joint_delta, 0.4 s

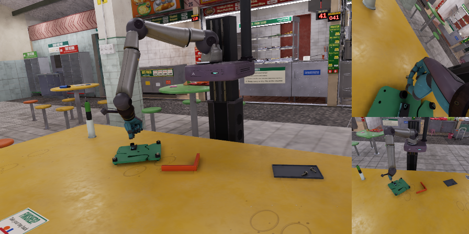R joints 38 76 20 84 121 -64 -14, 403 -248 35, -2 4 -100, -85 -53 0, 0, tips 18 39 106, 19 51 108, 6 44 64, -10 42 57, -21 41 52. Torso joints 814. Base. Camera 1289 724 421, -77 -60 -22, -60 80 -8

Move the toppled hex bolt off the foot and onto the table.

R478492455561439573615501t500504499i501497498m500500500r499500500l500500500 B500500500
